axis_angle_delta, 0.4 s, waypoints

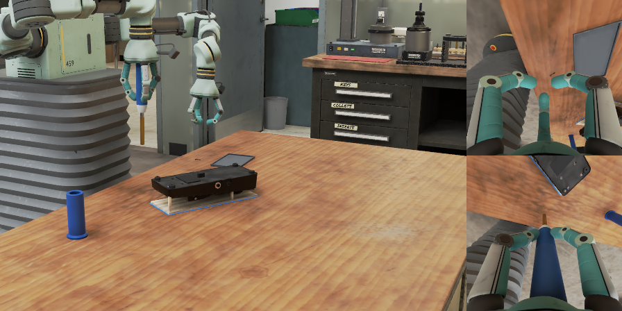R 443 -167 273, 0 -1 -100, -25 -97 1, 23, tips 0 -17 146, 18 10 146, -17 10 146. L 378 264 107, -1 -14 -99, 94 34 -6, 26, tips 0 21 133, 19 -11 132, -18 -11 133. Base. Camera 1458 -1618 576, -44 86 -26, 89 46 0

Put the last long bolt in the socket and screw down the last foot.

right position: 0.8 -0.1 -0.3; rotation: 0.11 0.99 0.06 0.5; gripper: 0.8; thumb: 0.0 2.4 -1.4; index: -3.3 -1.7 -2.5; middle: 3.3 -1.8 -2.4
left position: 0.6 0.0 -0.3; rotation: 0.16 0.99 0.05 0.7; gripper: 2.6; thumb: 0.0 0.0 0.0; index: 0.0 0.0 0.0; middle: 0.0 0.0 0.0
base: 0.3 0.0 -0.1
